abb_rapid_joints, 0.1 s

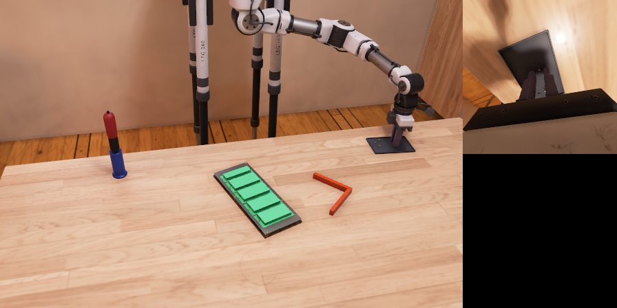R joints -89 79 94 76 -80 -83 -65, 626 459 29, 0 0 -100, 97 -22 0, 17. Torso joints 656. Base. Camera 1745 -377 894, -79 17 -59, 20 98 0
MoveAbsJ [-88.7,78.5,94.5,75.9,-80.0,-82.7,-65.2], vmax, fine, tool0;
g_MoveTo 17.1;
Set_torso [656.4];
Set_base [0.0,0.0,0.0];

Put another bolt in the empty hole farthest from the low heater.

MoveAbsJ [-88.7,78.5,94.5,75.8,-79.9,-82.6,-65.1], vmax, fine, tool0;
g_MoveTo 11.1;
